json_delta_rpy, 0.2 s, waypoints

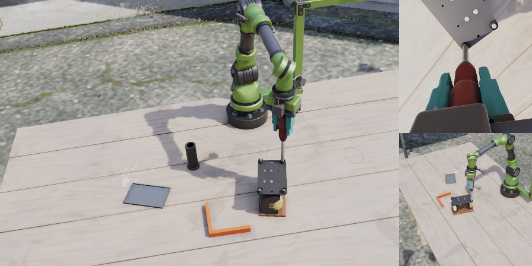R 399 47 251, 1 -1 -100, -65 -76 0, 35. Camera 1516 -245 1210, -77 2 -64, 11 99 -11

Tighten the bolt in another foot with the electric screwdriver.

{"arm": {"position": {"x": -3.6, "y": 3.3, "z": -4.0}, "rotation": {"roll": 0.7, "pitch": 0.4, "yaw": 0.2}, "grip": 0.00}}
